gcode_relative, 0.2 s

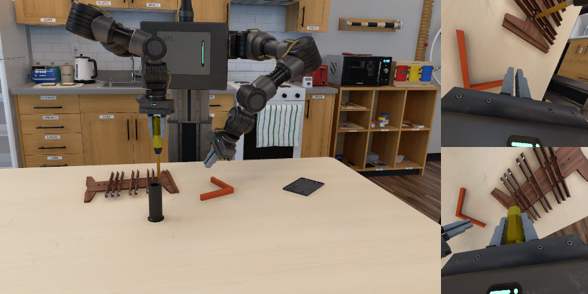R 433 -57 196, -1 1 -100, -21 -98 0, 29. L 439 121 97, -28 -51 -81, -79 -36 50, 6. Base. Camera 1677 187 503, -96 -2 -27, -3 100 2

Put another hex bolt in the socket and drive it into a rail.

T1 G91 G1 X-0.6 Y0.7 Z1.9 A0.0 B0.0 C0.0 S0.0
T2 G91 G1 X-9.8 Y46.9 Z1.0 A7.5 B3.6 C11.3 S8.0
